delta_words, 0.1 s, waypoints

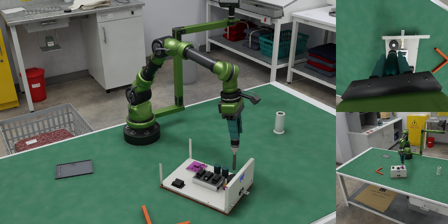R 207 674 1134, 15 99 -7, -44 0 -90, 32. Camera 905, -2 46 89, 100 4 0

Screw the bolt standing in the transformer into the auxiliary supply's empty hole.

R left 3 near 3 tipaway 0 close 32
